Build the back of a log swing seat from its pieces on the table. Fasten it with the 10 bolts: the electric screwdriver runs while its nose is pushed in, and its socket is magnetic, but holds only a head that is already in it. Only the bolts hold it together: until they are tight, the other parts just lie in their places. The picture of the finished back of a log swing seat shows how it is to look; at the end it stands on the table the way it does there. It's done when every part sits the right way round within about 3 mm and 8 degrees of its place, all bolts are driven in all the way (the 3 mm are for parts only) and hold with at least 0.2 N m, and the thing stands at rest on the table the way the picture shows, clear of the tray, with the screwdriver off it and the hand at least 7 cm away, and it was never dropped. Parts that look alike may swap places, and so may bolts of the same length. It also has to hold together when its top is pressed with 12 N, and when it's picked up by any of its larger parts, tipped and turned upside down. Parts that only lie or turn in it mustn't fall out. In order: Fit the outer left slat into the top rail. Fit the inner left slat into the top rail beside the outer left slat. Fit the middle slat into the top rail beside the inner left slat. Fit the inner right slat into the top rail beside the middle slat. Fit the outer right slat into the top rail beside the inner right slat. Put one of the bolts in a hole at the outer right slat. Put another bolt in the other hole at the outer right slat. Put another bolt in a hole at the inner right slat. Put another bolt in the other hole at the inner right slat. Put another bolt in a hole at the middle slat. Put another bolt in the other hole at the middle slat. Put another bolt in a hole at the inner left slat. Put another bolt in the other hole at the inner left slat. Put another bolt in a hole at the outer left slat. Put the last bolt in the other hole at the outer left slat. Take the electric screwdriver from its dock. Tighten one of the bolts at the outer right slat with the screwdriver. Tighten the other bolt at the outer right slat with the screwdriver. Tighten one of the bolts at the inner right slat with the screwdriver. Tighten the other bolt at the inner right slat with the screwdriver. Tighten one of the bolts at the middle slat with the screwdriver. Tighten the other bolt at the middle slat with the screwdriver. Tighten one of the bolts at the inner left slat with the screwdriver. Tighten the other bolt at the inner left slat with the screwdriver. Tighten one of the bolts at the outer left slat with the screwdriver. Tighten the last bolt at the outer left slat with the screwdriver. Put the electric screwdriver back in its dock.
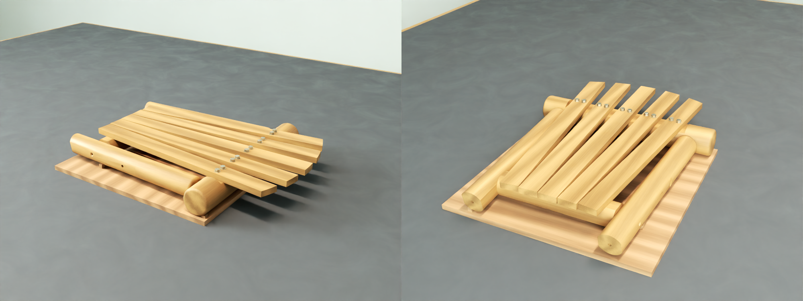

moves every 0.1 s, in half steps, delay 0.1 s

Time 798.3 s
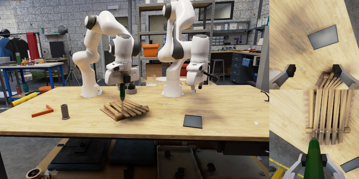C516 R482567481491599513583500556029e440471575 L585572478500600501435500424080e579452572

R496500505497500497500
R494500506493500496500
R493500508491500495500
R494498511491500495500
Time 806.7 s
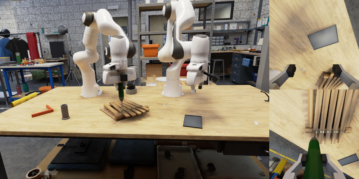C516 R479569485500600499583500556029e435464582 L585572478500600501435500424080e579452572

R501494498500490500500
R498494499500480500500
R498498499500484500500
hold
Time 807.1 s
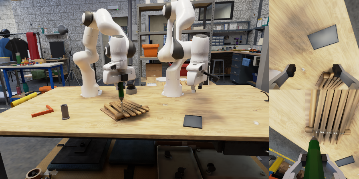C516 R479568485500600499577501564029e434463582 L585572478500600501435500424080e579452572

hold
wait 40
R502494501
R503490499
R510486495506502502500
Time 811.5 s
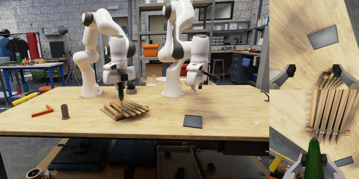C516 R479568485500600499577501564029e434463582 L585572478500600501435500424080e579452572

R516488490511506506500
R523494482511510510500
R526498479513512511500
R523500482511510510500
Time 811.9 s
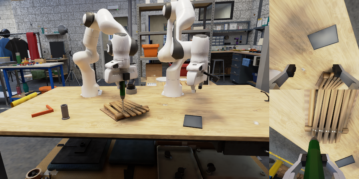C516 R482566483496600505579500561029e437466579 L585572478500600501435500424080e579452572

R514500488508508507500
R508500494
hold
hold
